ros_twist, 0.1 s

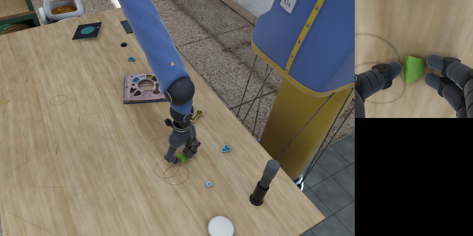R 577 34 786, -3 -1 -100, -98 -21 3, 35, tips 0 -30 177, 15 28 178, -15 28 178. Base. Camera 876 565 1696, -31 -59 -75, -89 45 1

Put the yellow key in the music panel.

twist: {linear: {x: 0.000, y: 0.000, z: 0.000}, angular: {x: 0.00, y: 0.00, z: 0.00}}
gripper: {position: 0.036}
thumb: {thumb_x: 0.000, thumb_y: 0.000, thumb_z: 0.000}
index: {index_x: 0.000, index_y: 0.000, index_z: 0.000}
middle: {middle_x: 0.000, middle_y: 0.000, middle_z: 0.000}
cmd_vel: {linear: {x: 0.000, y: 0.000}, angular: {z: 0.00}}
